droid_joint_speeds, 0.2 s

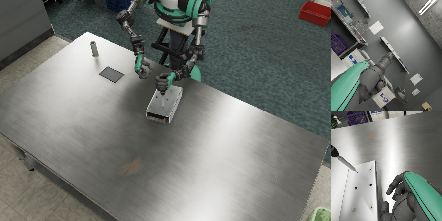R joints 84 -1 -63 64 55 -63 86, 627 198 150, -15 72 -68, 93 -12 -34, 7, tips 17 31 106, 18 63 108, 6 43 74, -10 40 66, -21 39 60. L joints 55 19 8 70 81 -30 25, 772 320 311, 62 -77 15, -75 -63 -18, 0, tips 67 -95 80, 21 -40 73, 5 -39 73, -11 -36 70, -27 -38 71. Torso joints 171. Base. Camera 1612 971 1349, -53 -35 -77, -55 83 -1

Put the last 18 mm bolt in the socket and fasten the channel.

[0.00, 0.00, 0.00, 0.00, 0.00, 0.00, 0.00, 0.92, 0.000, 0.000, 0.000, 0.000, 0.000, 0.000, 0.000, 0.000, 0.000, 0.000, 0.000, 0.000, 0.000, 0.000, 0.000, 0.09, 0.04, -0.02, -0.14, -0.10, -0.02, 0.26, 1.00, 0.000, 0.000, 0.000, 0.000, 0.000, 0.000, 0.000, 0.000, 0.000, 0.000, 0.000, 0.000, 0.000, 0.000, 0.000, 0.000, 0.000, 0.000, 0.00]
